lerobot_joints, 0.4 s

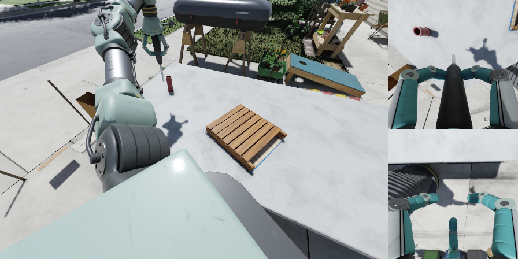R joints 120 59 -108 108 -111 114 -80, 444 -332 1031, -1 0 -100, 0 -100 0, 60, tips 0 -38 140, 33 19 140, -33 19 139. L joints 142 74 -125 40 -149 141 -159, 320 748 1088, 0 0 -100, 43 -90 0, 28, tips 0 23 132, 18 -10 133, -19 -11 133. Torso joints 322. Base. Head 56 50. Camera 71 62 1352, 36 53 -77, 82 -57 -1
{"right_j1.pos": 120.2, "right_j2.pos": 58.9, "right_j3.pos": -107.8, "right_j4.pos": 108.1, "right_j5.pos": -110.8, "right_j6.pos": 114.2, "right_j7.pos": -80.2, "right_grip.pos": 42, "right_thumb_x.pos": 0.0, "right_thumb_y.pos": -37.8, "right_thumb_z.pos": 139.9, "right_index_x.pos": 32.9, "right_index_y.pos": 19.3, "right_index_z.pos": 139.6, "right_middle_x.pos": -33.1, "right_middle_y.pos": 19.1, "right_middle_z.pos": 139.5, "left_j1.pos": 142.4, "left_j2.pos": 74.2, "left_j3.pos": -125.3, "left_j4.pos": 40.2, "left_j5.pos": -149.0, "left_j6.pos": 141.4, "left_j7.pos": -158.8, "left_grip.pos": 19, "left_thumb_x.pos": 0.0, "left_thumb_y.pos": 22.7, "left_thumb_z.pos": 132.0, "left_index_x.pos": 18.0, "left_index_y.pos": -10.5, "left_index_z.pos": 132.6, "left_middle_x.pos": -18.9, "left_middle_y.pos": -11.4, "left_middle_z.pos": 132.7, "t1.pos": 322.3, "forward.pos": 0.0, "left.pos": 0.0, "turn_left.pos": 0.0, "pan.pos": 55.6, "tilt.pos": 50.5}

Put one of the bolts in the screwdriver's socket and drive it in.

{"right_j1.pos": 119.9, "right_j2.pos": 59.0, "right_j3.pos": -108.0, "right_j4.pos": 107.7, "right_j5.pos": -110.8, "right_j6.pos": 114.0, "right_j7.pos": -80.7, "right_grip.pos": 42, "right_thumb_x.pos": 0.0, "right_thumb_y.pos": -37.8, "right_thumb_z.pos": 139.9, "right_index_x.pos": 32.8, "right_index_y.pos": 19.3, "right_index_z.pos": 139.7, "right_middle_x.pos": -33.3, "right_middle_y.pos": 19.3, "right_middle_z.pos": 139.6, "left_j1.pos": 142.7, "left_j2.pos": 74.1, "left_j3.pos": -125.5, "left_j4.pos": 40.9, "left_j5.pos": -149.3, "left_j6.pos": 141.9, "left_j7.pos": -158.4, "left_grip.pos": 9, "left_thumb_x.pos": 0.0, "left_thumb_y.pos": 7.9, "left_thumb_z.pos": 122.2, "left_index_x.pos": -4.9, "left_index_y.pos": 0.5, "left_index_z.pos": 114.7, "left_middle_x.pos": 4.9, "left_middle_y.pos": -1.0, "left_middle_z.pos": 115.6, "t1.pos": 322.4, "forward.pos": 7.3, "left.pos": -12.7, "turn_left.pos": 0.9, "pan.pos": 55.6, "tilt.pos": 50.5}
